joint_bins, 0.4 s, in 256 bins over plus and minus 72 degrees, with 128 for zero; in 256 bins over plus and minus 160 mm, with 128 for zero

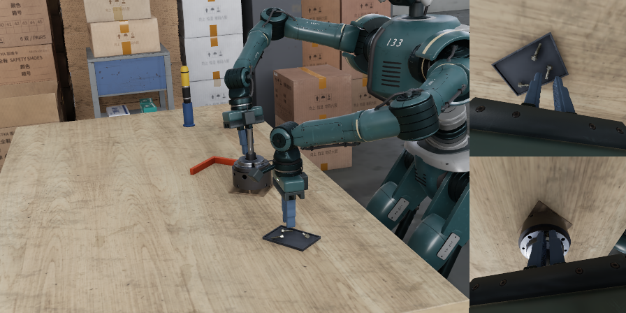R joints 106 34 -123 95 -67 58 126, 477 -132 100, -4 20 -98, -97 -23 0, 7. L joints 82 46 -100 96 -97 75 48, 475 228 36, 0 0 -100, -4 -100 0, 20. Torso joints 342. Base. Camera 886 1498 660, -21 -92 -32, -97 24 -6

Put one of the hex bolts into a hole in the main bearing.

128 129 128 128 128 128 128 1 128 128 128 128 128 128 128 47 128 128 128 128
